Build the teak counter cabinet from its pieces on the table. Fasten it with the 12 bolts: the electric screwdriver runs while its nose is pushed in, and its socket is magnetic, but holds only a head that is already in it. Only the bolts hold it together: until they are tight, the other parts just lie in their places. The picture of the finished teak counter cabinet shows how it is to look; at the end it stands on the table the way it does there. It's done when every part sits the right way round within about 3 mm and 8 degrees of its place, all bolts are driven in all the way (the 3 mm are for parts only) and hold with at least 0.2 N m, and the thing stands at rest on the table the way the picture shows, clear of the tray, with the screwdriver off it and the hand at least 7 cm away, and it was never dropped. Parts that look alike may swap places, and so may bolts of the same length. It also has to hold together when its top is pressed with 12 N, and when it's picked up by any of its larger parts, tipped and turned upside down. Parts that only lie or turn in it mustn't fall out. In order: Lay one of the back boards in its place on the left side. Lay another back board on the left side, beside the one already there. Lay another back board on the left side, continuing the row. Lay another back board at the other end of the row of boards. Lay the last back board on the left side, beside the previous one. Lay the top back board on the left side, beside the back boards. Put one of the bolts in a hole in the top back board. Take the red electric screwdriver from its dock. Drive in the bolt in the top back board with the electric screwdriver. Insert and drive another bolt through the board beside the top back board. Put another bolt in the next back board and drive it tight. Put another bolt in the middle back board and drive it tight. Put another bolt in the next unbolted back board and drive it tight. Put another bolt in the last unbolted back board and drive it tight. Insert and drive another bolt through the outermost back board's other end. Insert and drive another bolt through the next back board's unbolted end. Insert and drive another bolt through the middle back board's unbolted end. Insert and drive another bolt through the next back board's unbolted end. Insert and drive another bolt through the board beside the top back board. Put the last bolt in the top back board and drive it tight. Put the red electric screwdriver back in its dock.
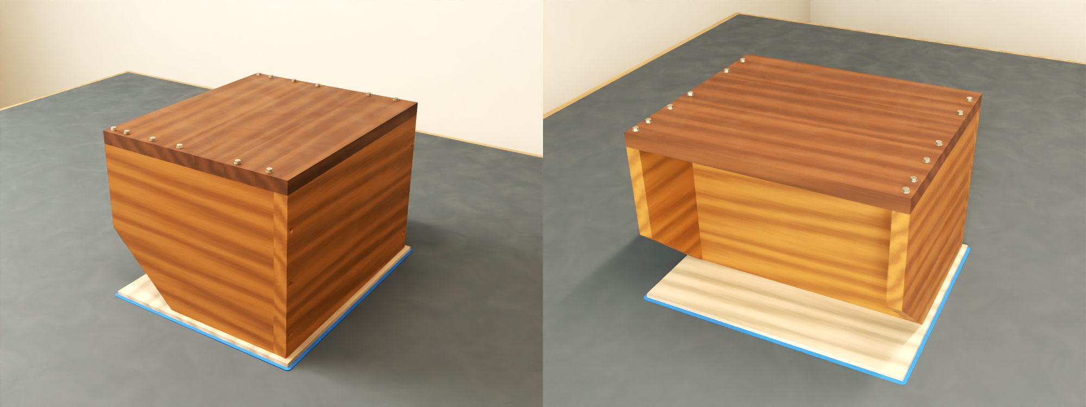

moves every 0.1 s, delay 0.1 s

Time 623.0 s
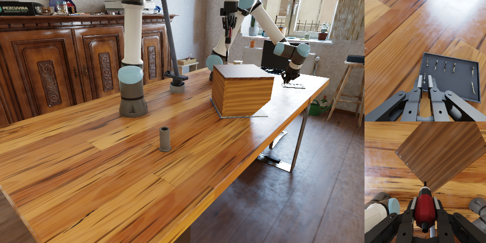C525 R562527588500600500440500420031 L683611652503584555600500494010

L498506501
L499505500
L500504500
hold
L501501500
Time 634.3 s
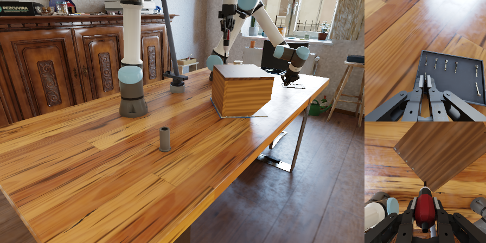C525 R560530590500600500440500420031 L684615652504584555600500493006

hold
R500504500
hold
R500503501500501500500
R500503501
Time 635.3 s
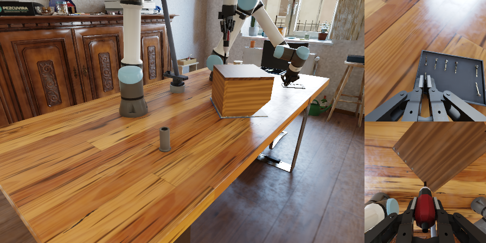C525 R560531590500600500439500421031 L684615652504584555600500493006

hold
hold
hold
R500504500
hold
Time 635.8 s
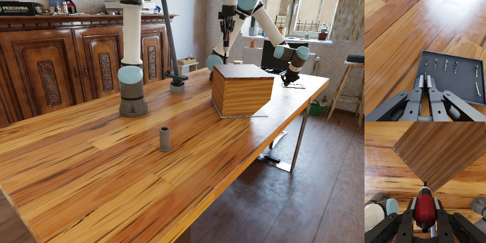C525 R560532590500600500439500421031 L684615652504584555600500493006

hold
R500504500
hold
hold
R500504500500501500500
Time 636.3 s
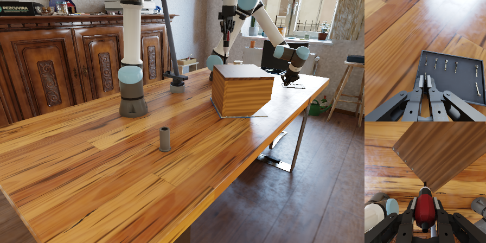C525 R560532589500600500439500421031 L684615652504584555600500493006

hold
hold
hold
R500504500
hold
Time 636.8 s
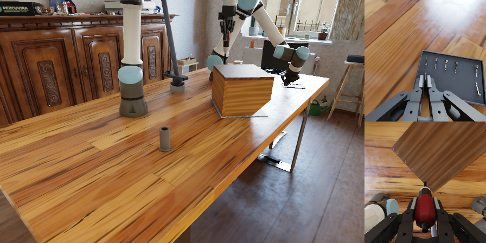C525 R560532589500600500438500421031 L684615652504584555600500493006

R500504500
hold
R500504500
hold
R500504500
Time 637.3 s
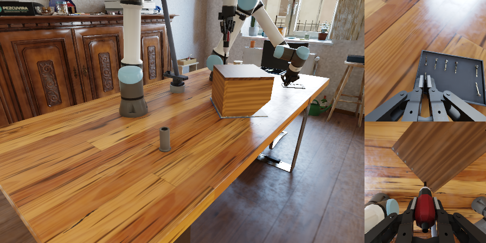C525 R560532589500600500438500421031 L684615652504584555600500493006

hold
R500505500
hold
hold
hold
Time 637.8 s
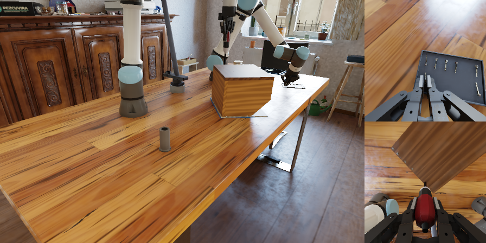C525 R560533589500600500438500421031 L684615652504584555600500493006

hold
hold
R500504500500501500500
hold
hold
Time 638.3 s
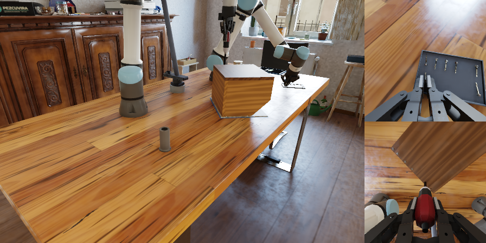C525 R560533589500600500438500422031 L684615652504584555600500493006

R500505500
hold
hold
hold
R500499500
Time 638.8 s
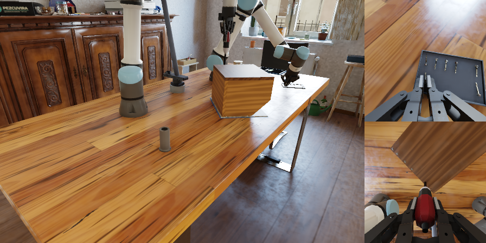C525 R560533589500600500438500421031 L684615652504584555600500493006

hold
hold
hold
hold
hold
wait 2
